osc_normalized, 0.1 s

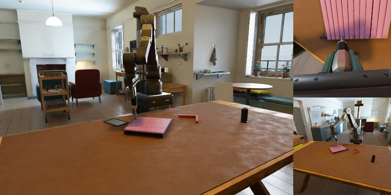R 384 -362 200, -16 17 -97, 65 -72 -23, 33. Base. Camera 1463 -921 415, -84 51 -19, 52 85 -1

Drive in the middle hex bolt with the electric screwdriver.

[0.026, -0.028, -0.003, 0.046, 0.039, -0.001, 1.00, 0.000, 0.000, 0.000]
